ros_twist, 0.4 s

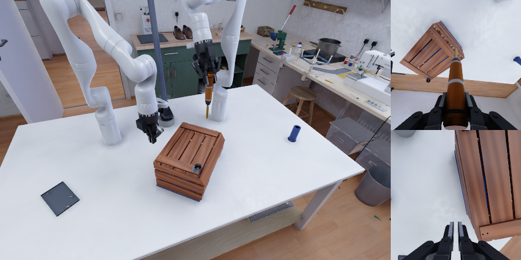R 355 -144 218, 0 0 -100, 82 58 0, 7. L 295 137 421, 47 7 -88, -14 99 0, 31. Camera 1016 -216 807, -71 29 -64, 36 93 3

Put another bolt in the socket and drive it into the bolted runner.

right_twist: {linear: {x: 0.080, y: -0.193, z: -0.032}, angular: {x: -0.01, y: 0.01, z: -1.37}}
right_gripper: {position: 0.009}
left_twist: {linear: {x: -0.072, y: -0.190, z: -0.016}, angular: {x: 0.00, y: 0.00, z: 0.00}}
left_gripper: {position: 0.001}
